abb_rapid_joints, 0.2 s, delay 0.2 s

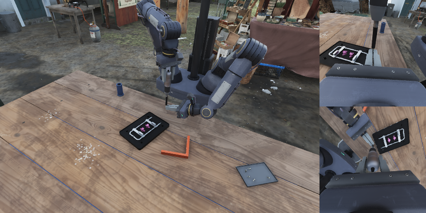R joints -22 31 24 82 -26 85 -9, 420 -2 1050, 0 -1 -100, 86 -51 0, 34. L joints 9 47 2 112 69 58 24, 420 12 870, 2 -96 -27, -100 -2 0, 2. Torso joints 454. Base. Camera 1104 316 1474, -69 -36 -63, -48 88 2
T_ROB_R: MoveAbsJ [-21.9,30.6,24.2,82.1,-26.4,85.4,-8.9], vmax, fine, tool0;
T_ROB_R: g_MoveTo 34.5;
T_ROB_L: MoveAbsJ [8.9,46.8,1.6,112.4,69.0,58.2,24.3], vmax, fine, tool0;
T_ROB_L: g_MoveTo 1.7;
Set_torso [454.4];
Set_base [0.0,0.0,0.0];

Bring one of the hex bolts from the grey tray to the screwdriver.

T_ROB_R: MoveAbsJ [-21.8,30.7,24.2,82.4,-26.4,85.1,-8.9], vmax, fine, tool0;
T_ROB_R: g_MoveTo 0.0;
T_ROB_L: MoveAbsJ [9.2,47.4,1.7,112.2,69.2,58.3,23.7], vmax, fine, tool0;
T_ROB_L: g_MoveTo 0.3;
Set_base [0.0,0.2,0.0];
